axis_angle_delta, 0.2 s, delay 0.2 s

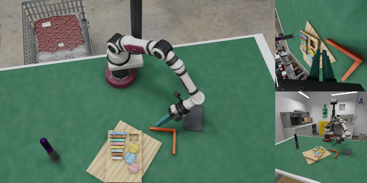R 365 143 84, 11 -72 -69, 12 70 -71, 6. Camera 978 -49 1504, -50 7 -87, 16 99 -1

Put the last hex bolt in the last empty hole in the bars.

position: -0.2 -3.8 0.6; rotation: -0.42 0.60 0.68 26.4; gripper: 0.0
